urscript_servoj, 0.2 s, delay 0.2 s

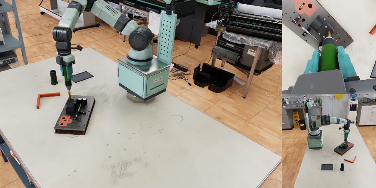R joints 61 58 78 110 117 -70 -151, 442 -117 249, 0 0 -100, 19 -98 0, 34. Camera 1001 1020 933, -59 -60 -54, -74 68 5
servoj([1.0727, 1.0144, 1.3623, 1.9149, 2.0499, -1.2205, -2.6317])
rq_move(162)

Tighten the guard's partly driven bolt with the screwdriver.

servoj([1.0740, 1.0124, 1.3639, 1.9169, 2.0506, -1.2195, -2.6310])
rq_move(186)
